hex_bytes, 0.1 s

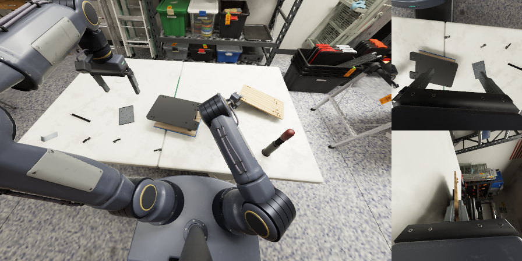R 298 617 638, 72 21 66, 21 -97 8, 7. L -279 338 390, 0 100 0, -100 0 10, 110. Base. Camera 694, 0 85 52, 100 0 0

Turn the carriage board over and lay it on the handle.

7EA8FA7FF88B80F878FFD800800800800800800000800800800
